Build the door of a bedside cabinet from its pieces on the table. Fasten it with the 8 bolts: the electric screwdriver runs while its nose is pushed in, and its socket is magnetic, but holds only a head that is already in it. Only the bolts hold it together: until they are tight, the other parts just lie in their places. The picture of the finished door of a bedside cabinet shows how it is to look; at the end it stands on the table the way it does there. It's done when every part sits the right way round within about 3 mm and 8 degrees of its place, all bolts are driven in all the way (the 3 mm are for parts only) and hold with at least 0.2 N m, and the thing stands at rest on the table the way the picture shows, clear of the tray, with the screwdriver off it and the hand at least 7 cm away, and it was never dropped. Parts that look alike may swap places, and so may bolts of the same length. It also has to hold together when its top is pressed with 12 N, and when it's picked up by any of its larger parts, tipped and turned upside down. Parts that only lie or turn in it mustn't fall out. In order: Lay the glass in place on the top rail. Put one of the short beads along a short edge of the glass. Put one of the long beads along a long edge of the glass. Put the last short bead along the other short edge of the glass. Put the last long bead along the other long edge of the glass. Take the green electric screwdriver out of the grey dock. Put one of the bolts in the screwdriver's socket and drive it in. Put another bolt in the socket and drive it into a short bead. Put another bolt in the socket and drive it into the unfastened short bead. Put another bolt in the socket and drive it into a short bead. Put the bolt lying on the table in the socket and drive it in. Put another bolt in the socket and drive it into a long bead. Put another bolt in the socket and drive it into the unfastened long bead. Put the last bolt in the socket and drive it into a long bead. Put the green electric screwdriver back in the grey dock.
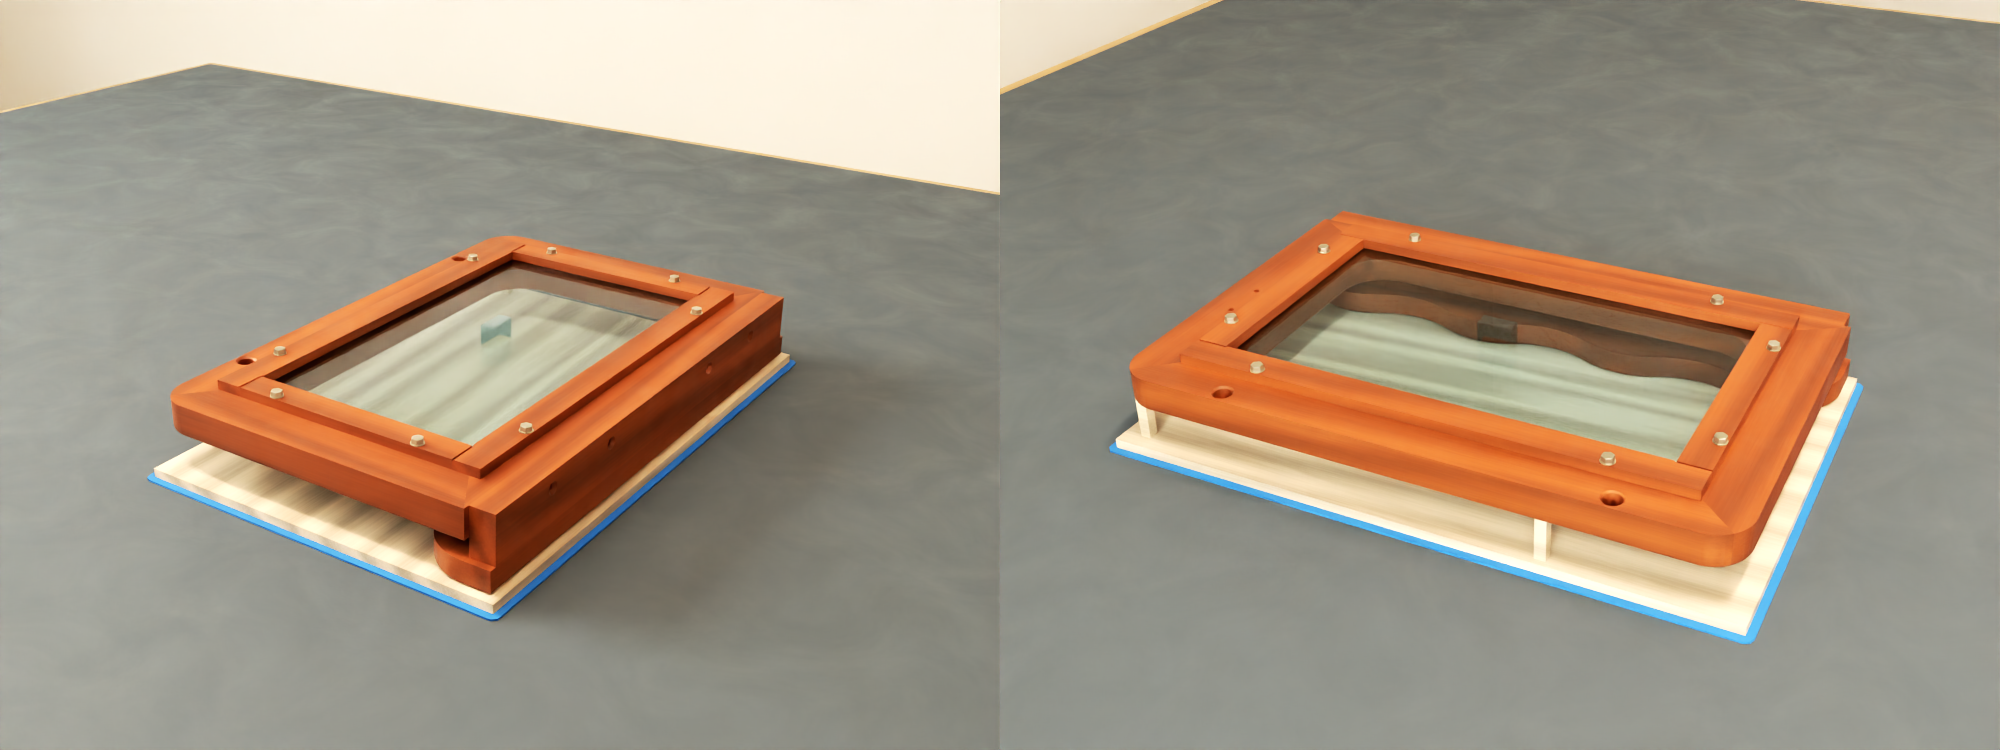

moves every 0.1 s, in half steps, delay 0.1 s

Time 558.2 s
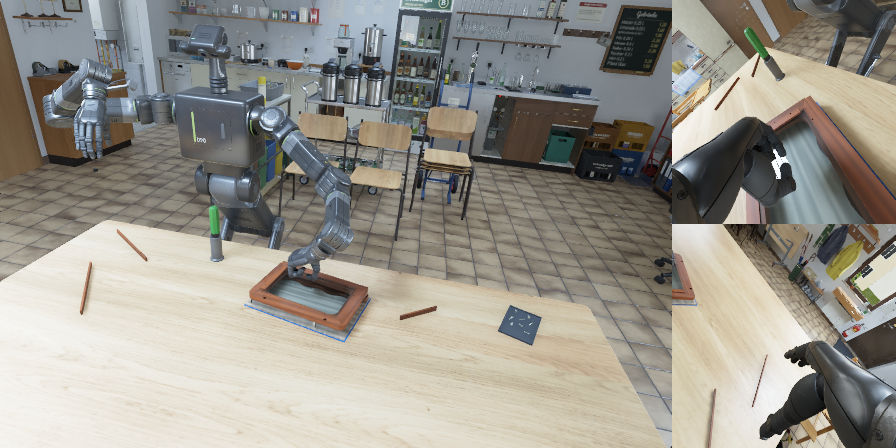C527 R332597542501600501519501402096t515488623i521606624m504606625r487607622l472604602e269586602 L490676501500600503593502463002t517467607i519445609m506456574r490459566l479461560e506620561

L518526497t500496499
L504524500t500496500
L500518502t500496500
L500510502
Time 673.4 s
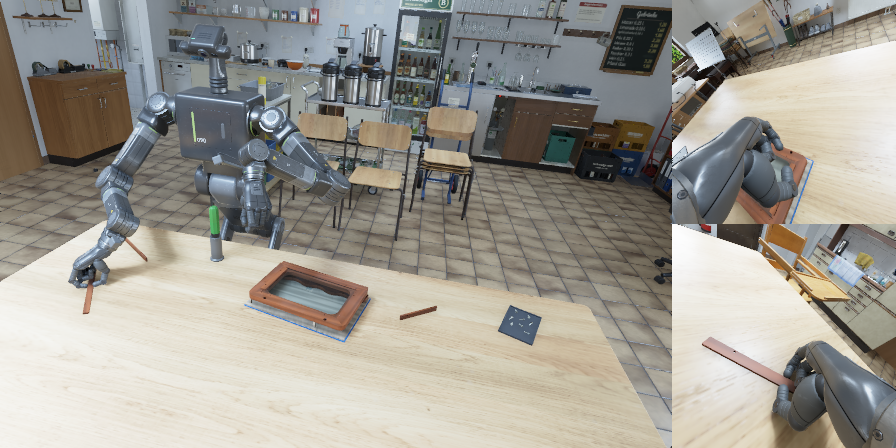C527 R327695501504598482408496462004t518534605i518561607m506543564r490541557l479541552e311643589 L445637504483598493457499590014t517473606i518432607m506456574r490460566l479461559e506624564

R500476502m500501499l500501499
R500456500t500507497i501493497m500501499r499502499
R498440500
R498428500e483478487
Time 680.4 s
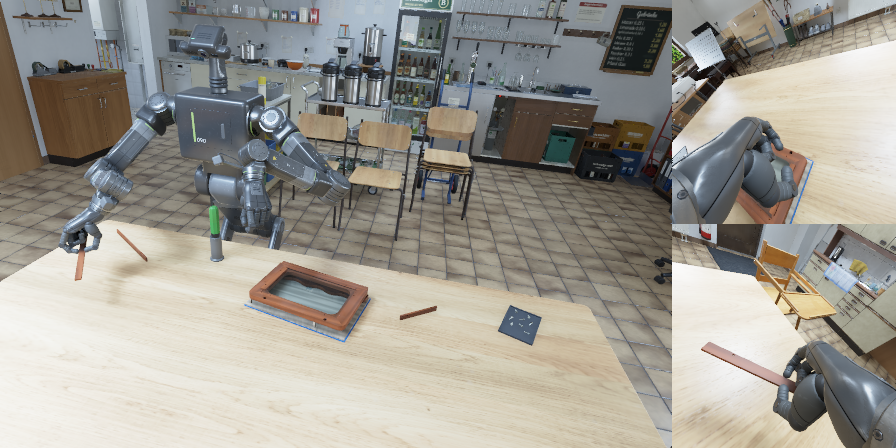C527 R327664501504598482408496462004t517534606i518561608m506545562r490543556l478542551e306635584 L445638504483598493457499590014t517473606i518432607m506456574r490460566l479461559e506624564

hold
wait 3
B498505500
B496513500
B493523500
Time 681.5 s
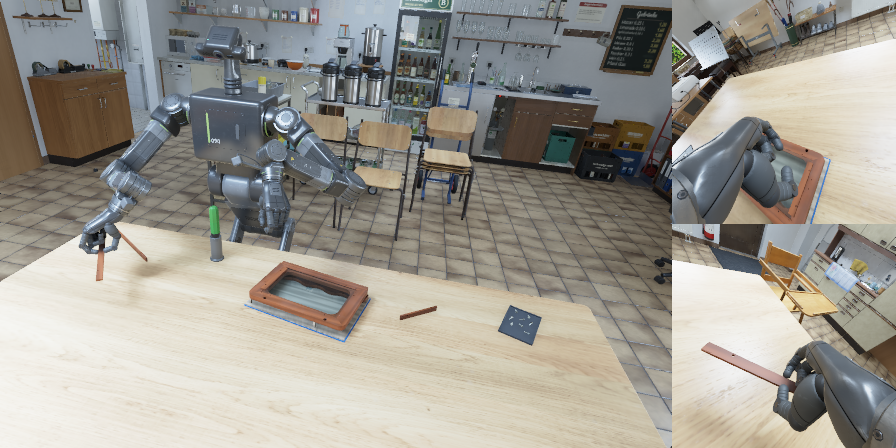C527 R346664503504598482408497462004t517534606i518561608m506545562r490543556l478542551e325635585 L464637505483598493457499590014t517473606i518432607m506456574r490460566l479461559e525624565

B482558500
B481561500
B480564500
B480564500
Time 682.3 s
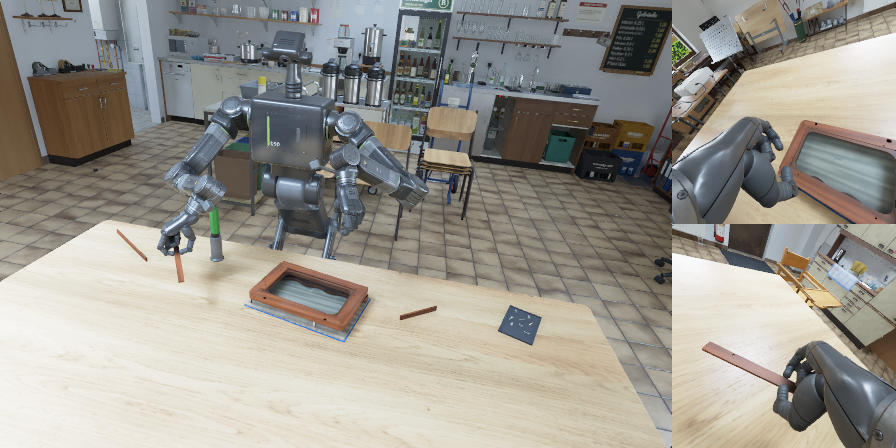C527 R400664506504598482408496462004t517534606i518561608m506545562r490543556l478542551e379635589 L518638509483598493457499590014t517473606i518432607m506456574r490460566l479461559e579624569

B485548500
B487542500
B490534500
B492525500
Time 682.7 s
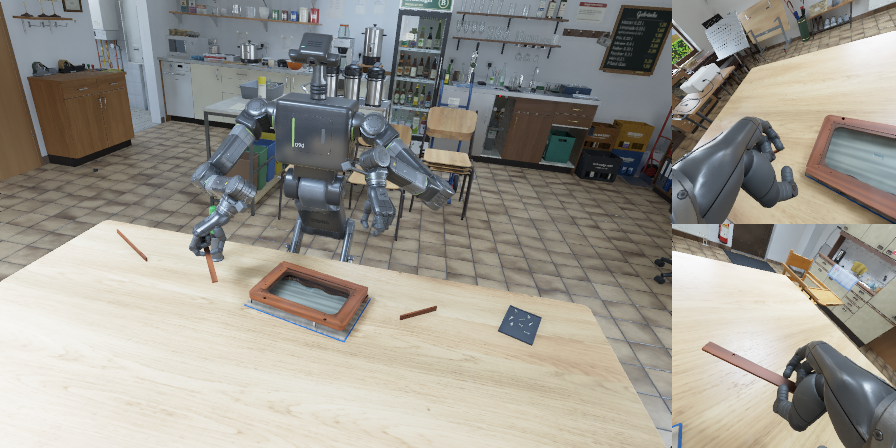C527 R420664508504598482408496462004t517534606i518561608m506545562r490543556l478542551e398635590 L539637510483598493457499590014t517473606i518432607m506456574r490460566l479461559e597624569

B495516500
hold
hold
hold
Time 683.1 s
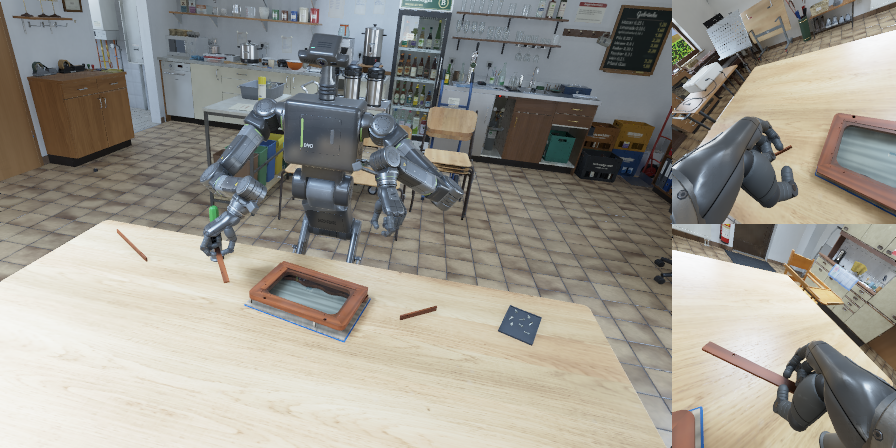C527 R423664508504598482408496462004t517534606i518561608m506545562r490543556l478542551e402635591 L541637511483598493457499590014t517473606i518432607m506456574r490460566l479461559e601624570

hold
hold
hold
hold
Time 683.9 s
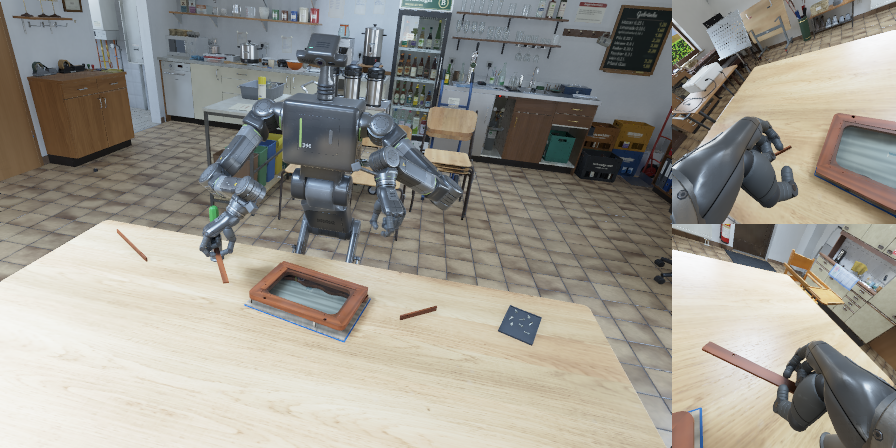C527 R423664508504598482408496462004t517534606i518561608m506545562r490543556l478542551e402635590 L541638510483598493457499590014t517473606i518432607m506456574r490460566l479461559e602624570

hold
Ri502493496
hold
Ri501493496
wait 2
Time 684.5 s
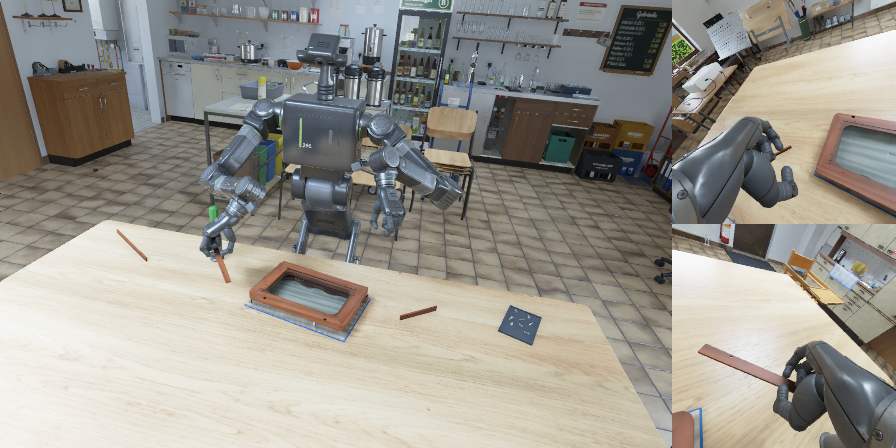C527 R423664508504598482408496462004t517534606i518561607m506545562r490543556l478542551e402635590 L541637510483598493457499590014t517473606i518432607m506456574r490460566l479461559e602624570

hold
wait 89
R508498499500496500500
R523502492498492500500
R545504481498484498500
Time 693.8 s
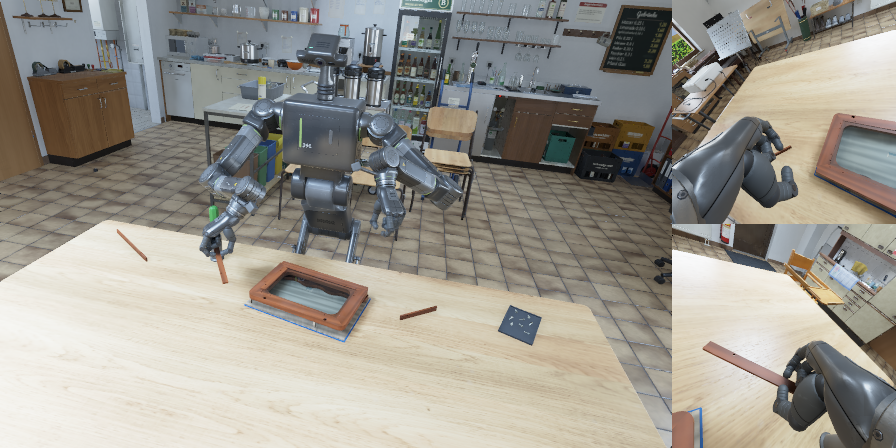C527 R424664507504598482408496460004t518534606i518561607m506545562r490543556l478542551e403635590 L541637510483598493457499590014t517473606i518432607m506456574r490460566l479461559e602624570

R564504470498478498500
R583504464498472498500
R595506458496466498500e544494471
R603508457496462498500
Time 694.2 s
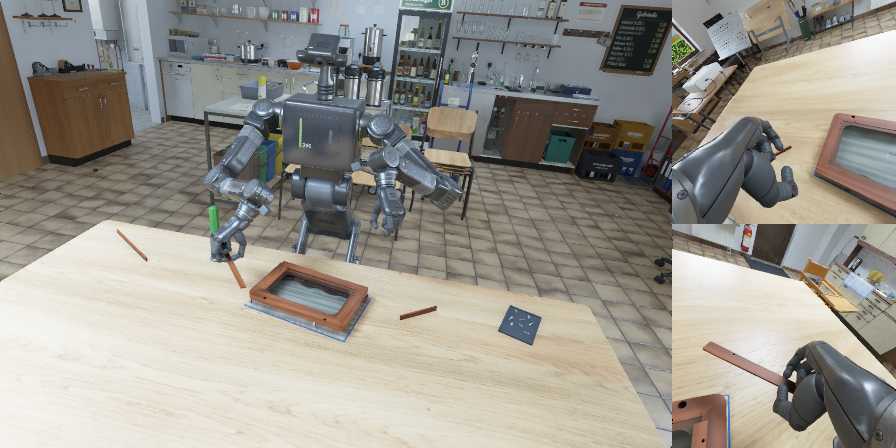C527 R437666501508598482415497447004t518534606i518561607m506545562r490543556l478542551e410634585 L541638510483598493457499590014t517473606i518432607m506456574r490460566l479461559e602624570

R605508455496462498500
R609508453496462496500i501494497
R608508451494462496500e558482470
R606510451496462496500
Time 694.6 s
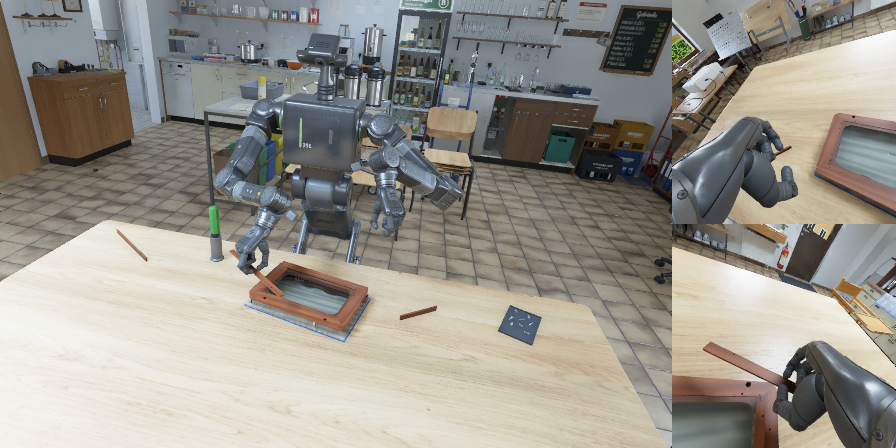C527 R460668490515597483434497425004t518534606i518561607m506545562r490543556l478542551e421632579 L541637510483598493457499590014t517473606i518432607m506456574r490460566l479461559e602624570

R601512453496462496500e558474470
R593518458496464496500e552466470
R581522461496470496500e544458469
R558526470498478496500e538460475
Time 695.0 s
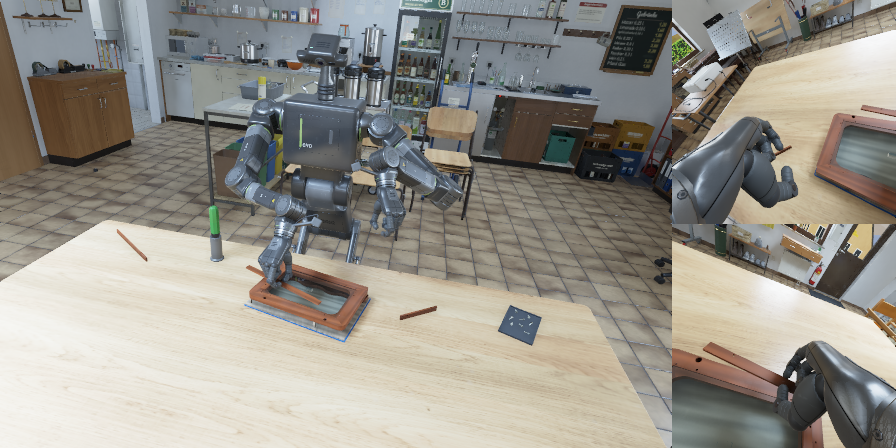C527 R477671483520597486451497413004t518534606i518561607m506545562r490543556l478542551e432626573 L541637510483598493457499590014t517473606i518432607m506456574r490460566l479461559e602624570

R537530481498486496500e529472482
R517528491498492498500
R504520498e508492495
R498514504
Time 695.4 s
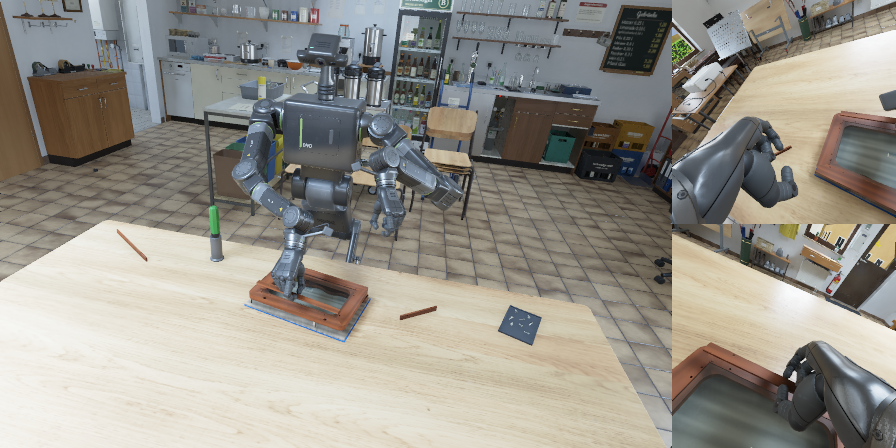C527 R484677479523597487459497409004t518534606i518561607m506545562r490543556l478542551e436622571 L541637510483598493457499590014t517473606i518432607m506456574r490460566l479461559e602624570

R496508504e498490496
R498504504
hold
hold
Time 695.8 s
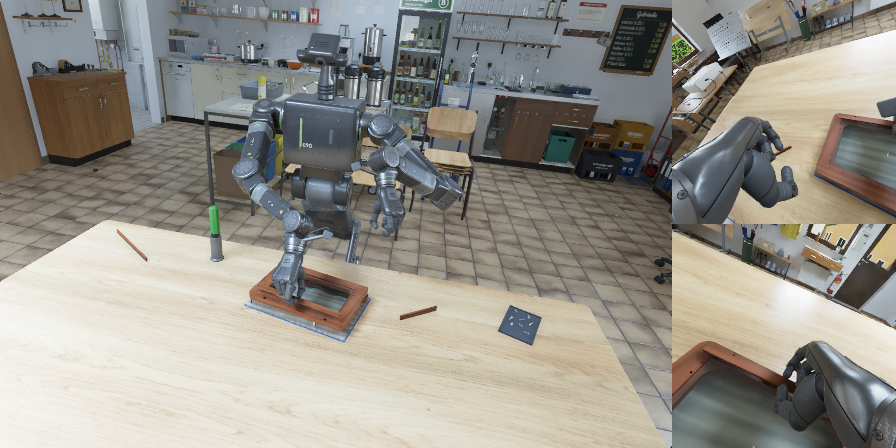C527 R484679479523596487459497409004t518534606i518561607m506545562r490543556l478542551e436621571 L541637510483598493457499590014t517473606i518432607m506456574r490460566l479461559e602624570

R498498502
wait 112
R498500502
R498504502500500498500e500494496
R498508502
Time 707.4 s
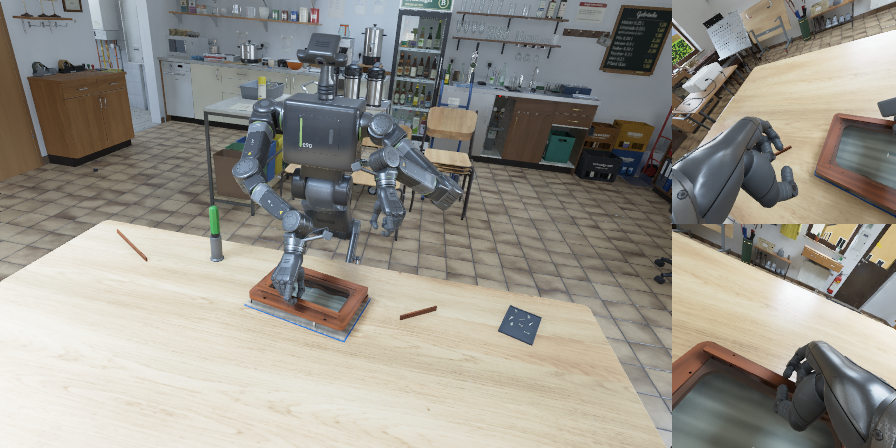C527 R484679479523596487459497409004t518534606i518561607m506545562r490543556l478542551e436621570 L541637510483598493457499590014t517473606i518432607m506456574r490460566l479461559e602624570

R498508502500500496500e498492496
R498508504502500496500
R496506504e498492496
R498504504500500498500
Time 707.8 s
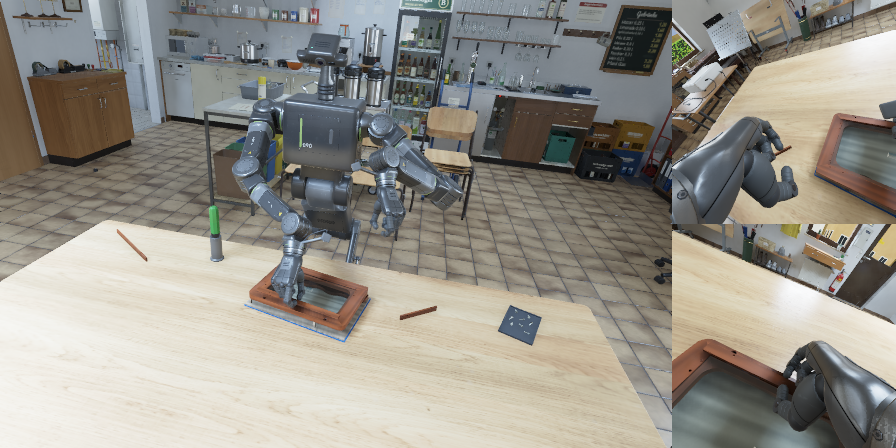C527 R484681479525596488459499409004t518534606i518561607m506545562r490543556l478542551e435620570 L541637510483598493457499590014t517473606i518432607m506456574r490460566l479461559e602624570

R500504502e500492496
R500502504
R500500506
R499500508
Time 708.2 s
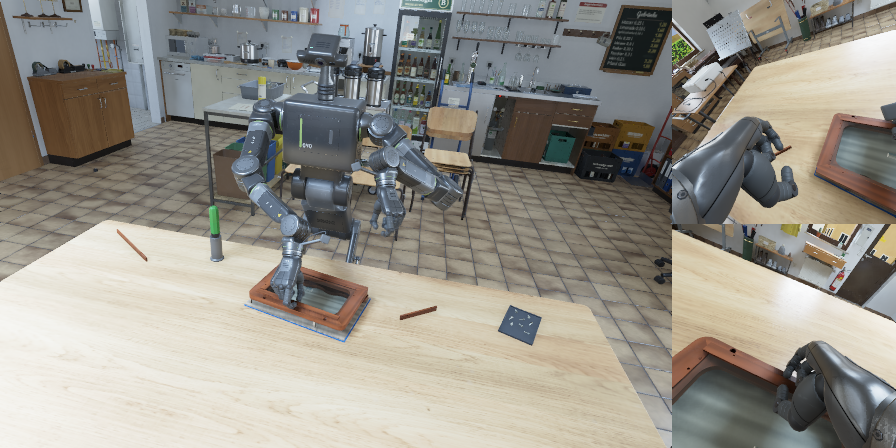C527 R484683479525596487459499409004t518534606i518561607m506545562r490543556l478542551e434619569 L541638510483598493457499590014t517473606i518432607m506456574r490460566l479461559e602624570

R499500508
R499500508
R501500508
R502502506
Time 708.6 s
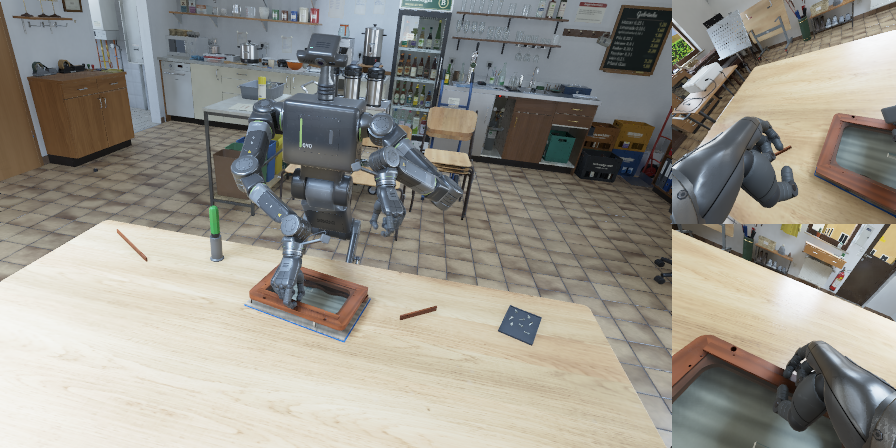C527 R484683480525596487459499409004t518534606i518561607m506545562r490543556l478542551e434619570 L541637510483598493457499590014t517473606i518432607m506456574r490460566l479461559e602624570

R502502506
hold
R500502504
R498502502
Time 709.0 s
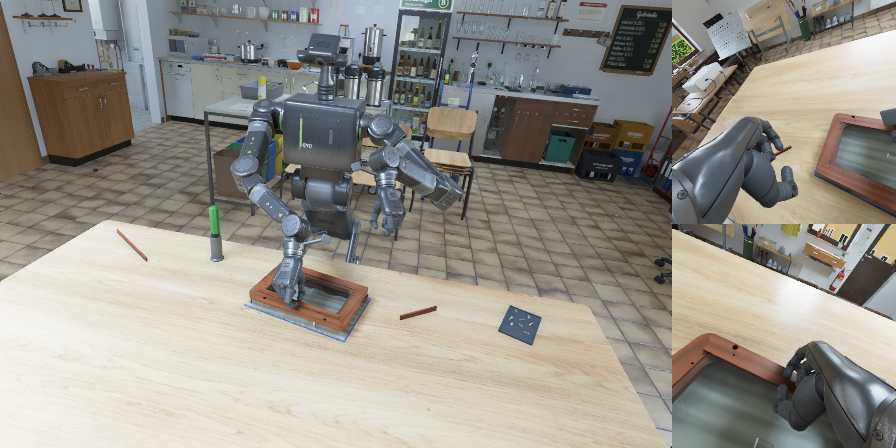C527 R485683481525596487459499409004t518534606i518561607m506545562r490543556l478542551e434620570 L541638510483598493457499590014t517473606i518432607m506456574r490460566l479461559e602624570

hold
R498502502
hold
hold
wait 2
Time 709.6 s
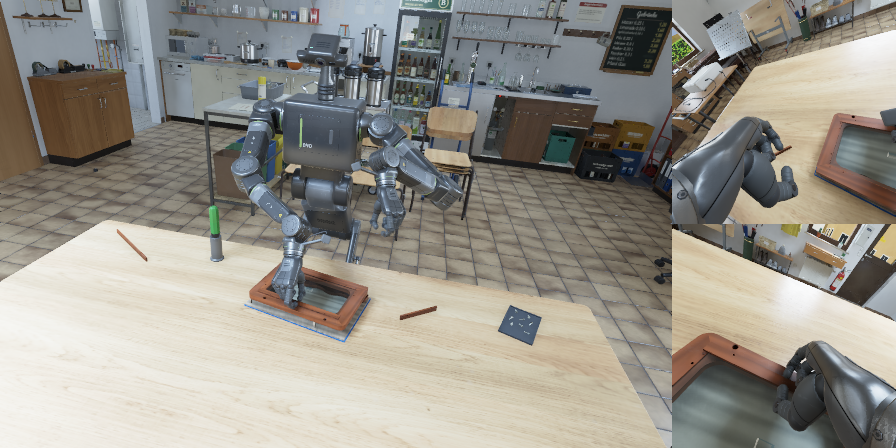C527 R485683481525596487459499409004t518534606i518561607m506545562r490543556l478542551e434620570 L541637510483598493457499590014t517473606i518432607m506456574r490460566l479461559e602624570

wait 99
Rt500507496
hold
hold
hold
hold
hold
hold
hold
hold
hold
hold
hold
hold
hold
hold
hold
hold
hold
hold
hold
hold
hold
hold
hold
hold
hold
hold
hold
hold
hold
hold
hold
hold
hold
hold
hold
hold
hold
hold
hold
hold
hold
hold
hold
hold
hold
hold
hold
hold
hold
hold
hold
hold
hold
hold
hold
hold
hold
hold
hold
hold
hold
hold
hold
hold
hold
hold
Rt500507497
R498500502t500503499i501497499 L506508500
Rt500499500i500500501 L516524499
Ri500501500 L532548494
R498498502t500498500i500502500 L543568489t500501500
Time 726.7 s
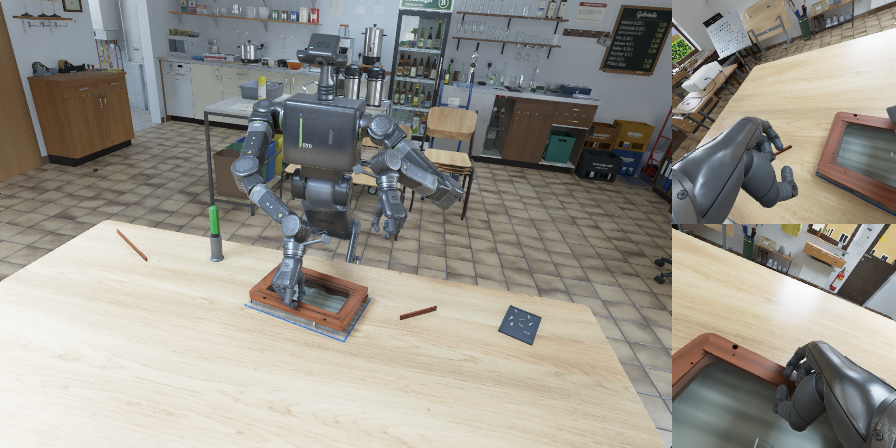C527 R485684481525596487459499409005t518533606i518561607m506545562r490543556l478542551e434620570 L544642510483598493457499590014t517473606i518432607m506456574r490460566l479461559e605624574

R498484502t500497501i500503499 L553584488
R498462502t500496500i499504500 L559590488
R483444509500502500500t500495500i499504500m500499504r500498502l500499501 L565594490
R462438523i499503501m500499506r500498506l501498505 L565596488498500500500i500499500
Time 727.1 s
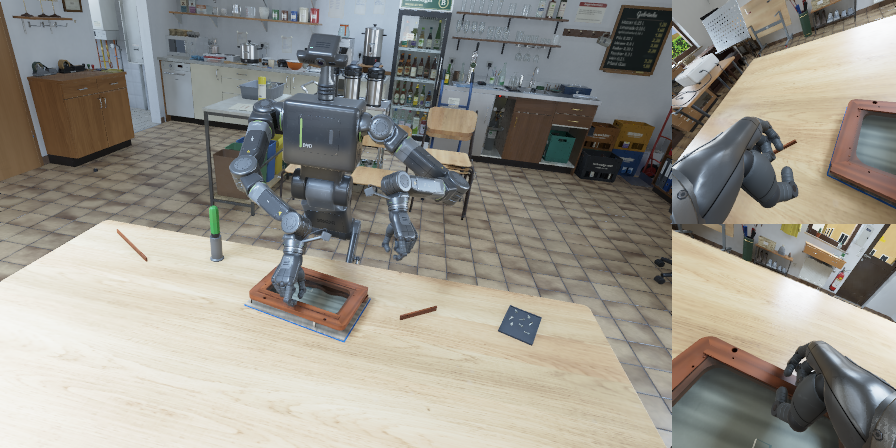C527 R484678481525596487459499409011t518529606i518565607m506545563r490542556l478542551e431618569 L555660507483598494457498590015t517474606i518432607m506456574r490460566l479461559e612623585

R435444538500504500500r500500505l500498504e409478508 L563594486e525488542
R414456550502506500500m500500506r500500503l501498504 L557590488
R400468555502506500500m500500506r500500502l500499504 L547578489
R396476557502506502500r500500502l501499504 L535570492498500500500
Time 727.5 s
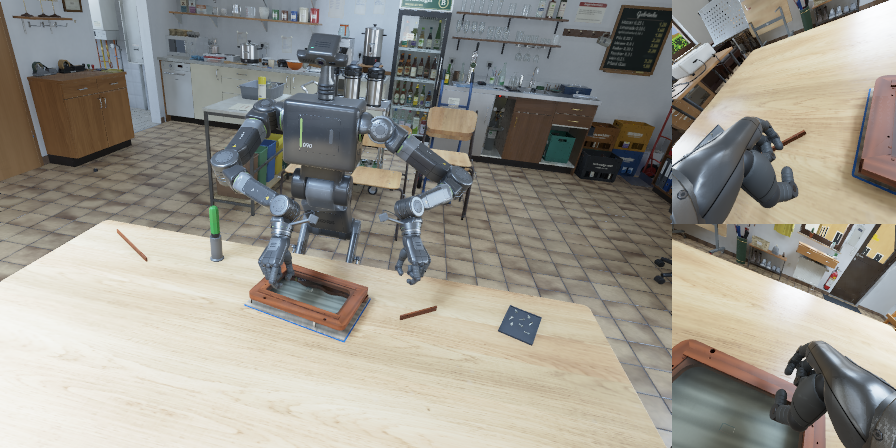C527 R469670489524596487455499411013t518527606i517567608m506544571r490541562l478539556e412615573 L567677504483598493457499590016t517474606i517431608m506456574r490460566l479461559e616622591

R394478557502506502500r500500502l500500503e401490543 L520556495
R396478559502508502500m500500501r500500502 L508544501
R392480559502508500500r500500502 L502526500
R394484559502506500500e412484560
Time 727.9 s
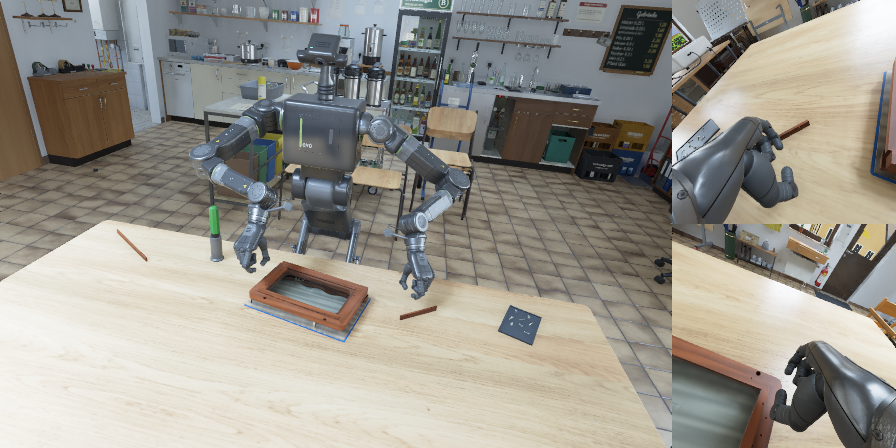C527 R450666500523596486451499413014t518527606i517567608m506544574r490541564l478539559e393614583 L569687503483598493457499590016t517474606i517431608m506456574r490460566l479461559e615626593

R392484559504506500500r500500501
R394482559502508502500r500499501 L498498502
R394480559502508502500
R394482559502506502500e430472579
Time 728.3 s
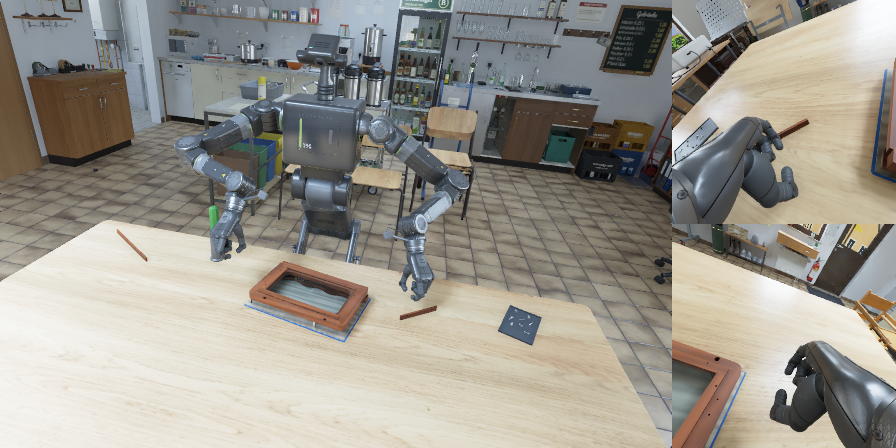C527 R429663511521597486447499415013t518527606i517567608m506544574r490540566l478539559e378610596 L569687503483598492457500590016t517474606i517431608m506456574r490460566l479461559e614626593

R392484561502506500500
R391488563502508500500
R393494565502508500500
R391496565502506502500
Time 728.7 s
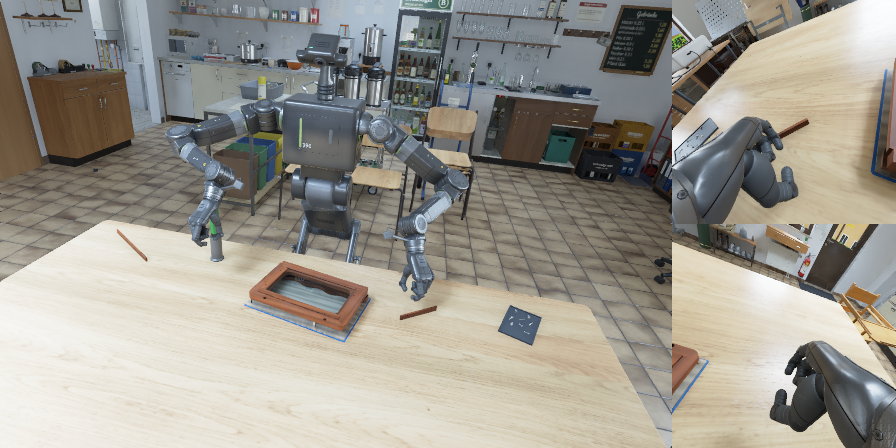C527 R406661524520597486442500418013t518527606i517567608m506544574r490540566l478539559e366605613 L569687503483598492457500590016t517474606i517431608m506456574r490460566l479461559e614626593

R391500563502506502500e462466592
R394502559502506500500
R394506555502508500500
R396510553502508500500
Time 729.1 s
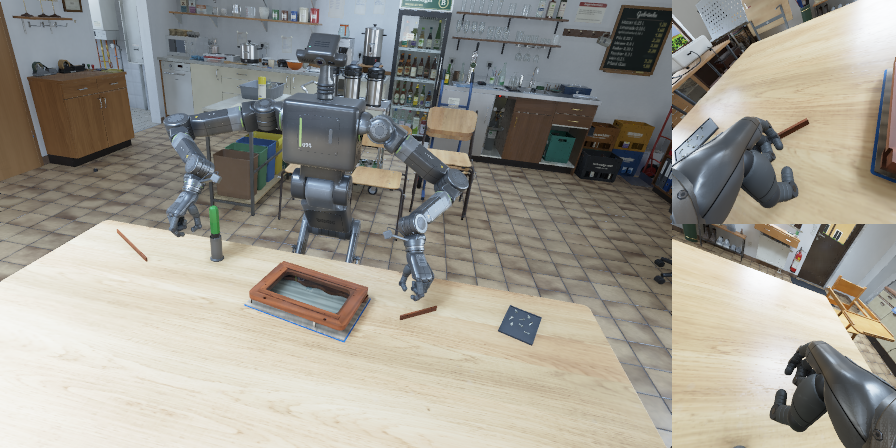C527 R388661534519597486439500420013t518527606i517567608m506544574r490540566l478539559e360599630 L569687503483598492457500590016t517474606i517431608m506456574r490460566l479461559e614626593

R396510553502508502500
R396508557502508502500
R396510559502508502500
R394512559502508500500
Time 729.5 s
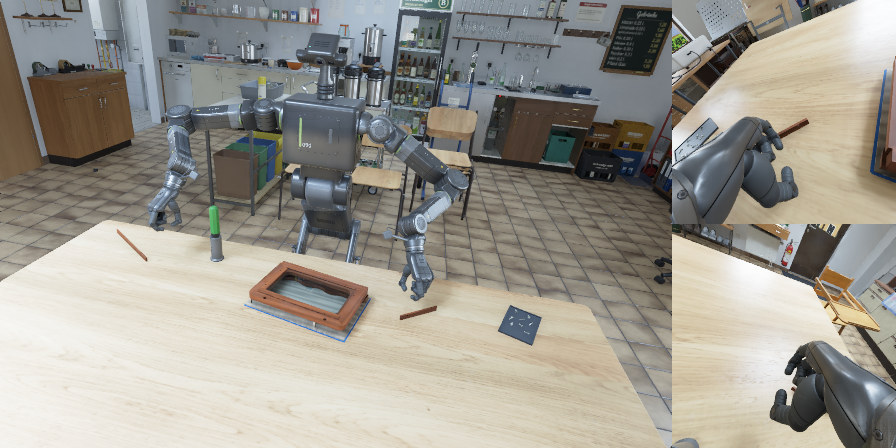C527 R368663545517598486435501424013t518527606i517567608m506544574r490540566l478539559e358594644 L569687503483598492457500590016t517474606i517431608m506456574r490460566l479461559e614626593

R396512557502506500500
R394510557502506500500
R398510555502506502500
R404510554502508502500
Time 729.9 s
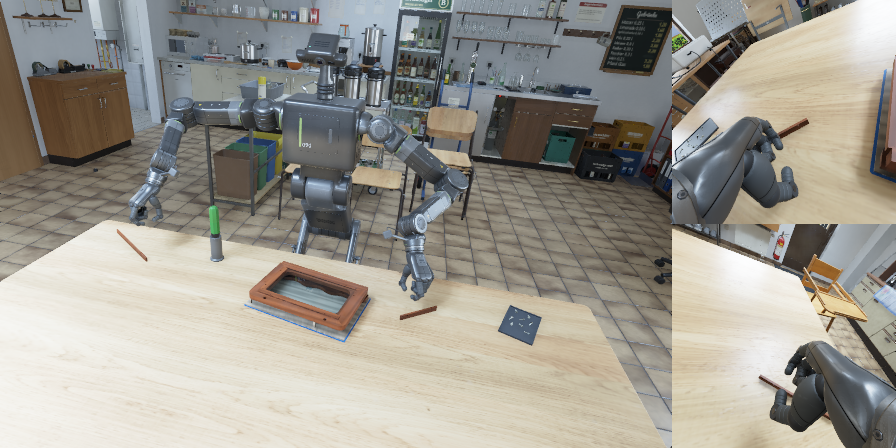C527 R348666556516598487432502426013t518527606i517567608m506544574r490540566l478539559e358590654 L569687503483598492457500590016t517474606i517431608m506456574r490460566l479461559e614626593

R416508548
R431506539500506500500
R446504528
R461502519502504502500
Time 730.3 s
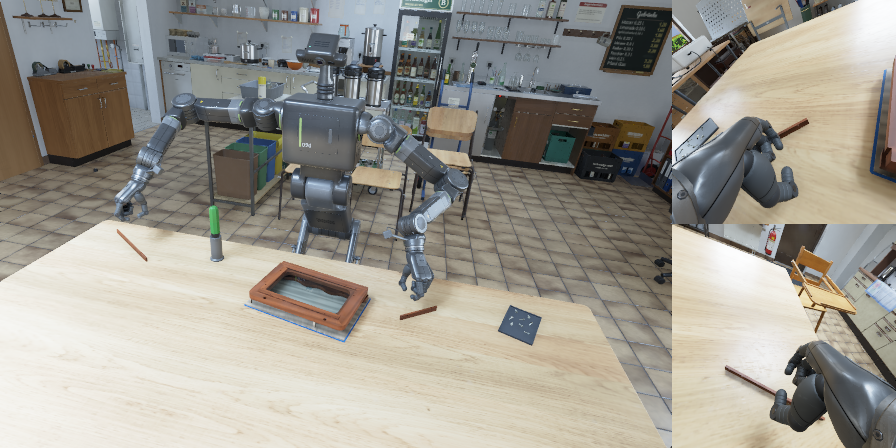C527 R334667564516598487430502429013t518527606i517567608m506544574r490540566l478539559e359588658 L569687503483598492457500590016t517474606i517431608m506456574r490460566l479461559e614626593

R475502510502502502500
R490500503
hold
hold
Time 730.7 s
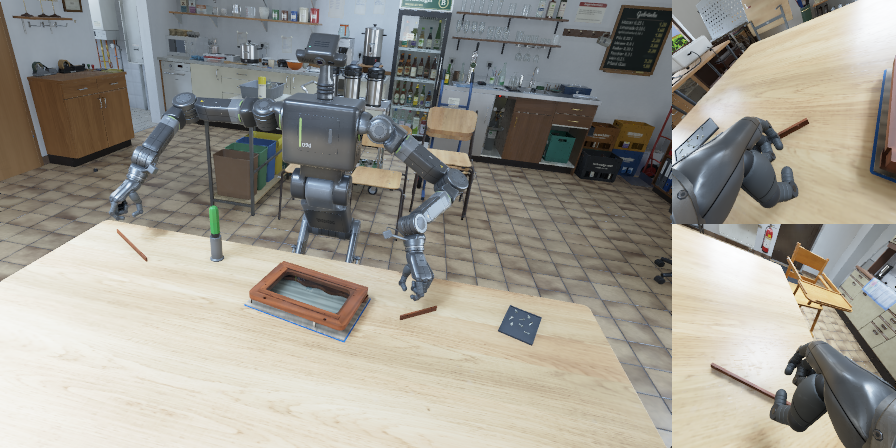C527 R330668566515598487429501430013t518527606i517567608m506544574r490540566l478539559e359587659 L569687503483598492457500590016t517474606i517431608m506456574r490460566l479461559e614626593

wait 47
L502506498
L504518494500502498500
L507526488
L509526485
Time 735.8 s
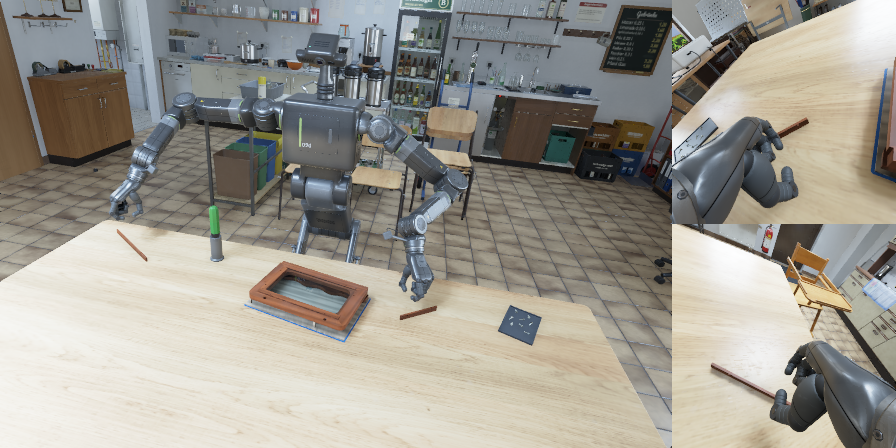C527 R330668566515598487429501430013t518527606i517567608m506544574r490540566l478539559e359587659 L569689503484598492458500591016t517474606i517431608m506456574r490460566l479461559e613627593

L509518481
L512512475
L514506471
L516504467
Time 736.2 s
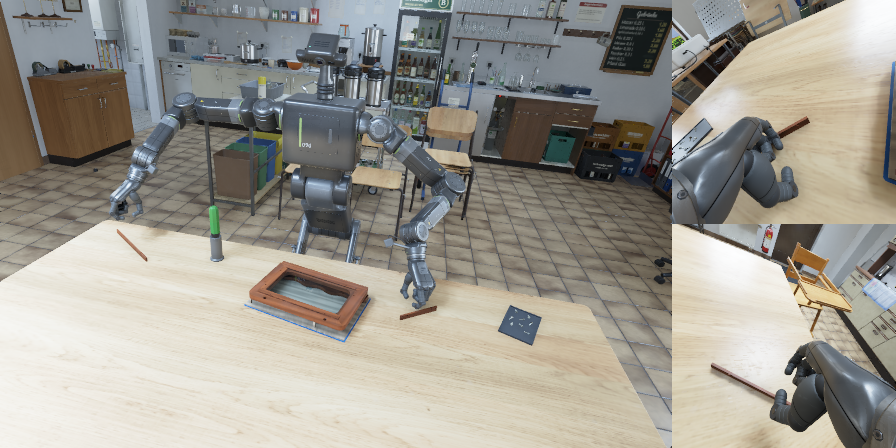C527 R330668566515598487429501430013t518527606i517567608m506544574r490540566l478539559e359587659 L571692499484598492458500591016t517474606i517431607m506456574r490460566l479461559e611629591

L516502465
L514500467
L514500471
L514500471
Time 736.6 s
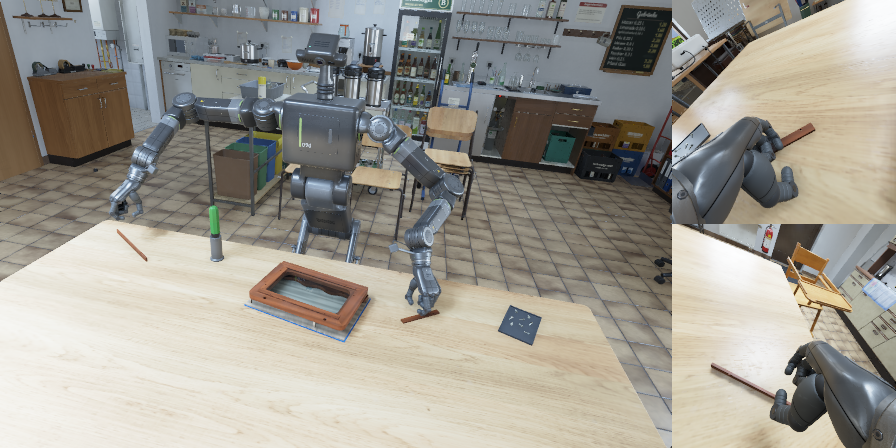C527 R330668566515598487429501430013t518527606i517567608m506544574r490540566l478539559e359587659 L574693493484598493458500591016t517474606i517431607m506456574r490460566l479461559e609630587

L514500473
L510500475
L509504483
L507508490
